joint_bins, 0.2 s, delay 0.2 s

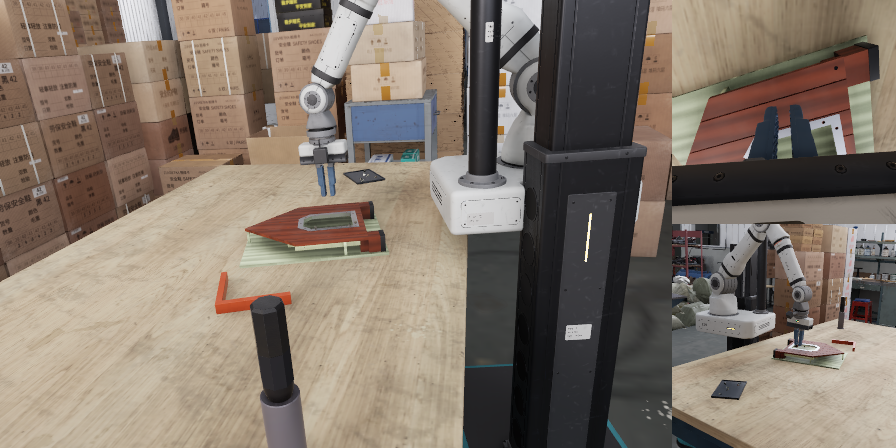R joints -77 36 114 2 32 84, 160 464 87, -3 -3 -100, -14 -99 4, 11. Torso joints 503. Base. Camera -1004 390 427, 94 5 -34, 2 -100 -8

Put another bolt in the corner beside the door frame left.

141 133 117 129 136 57 26 128 128 128 128
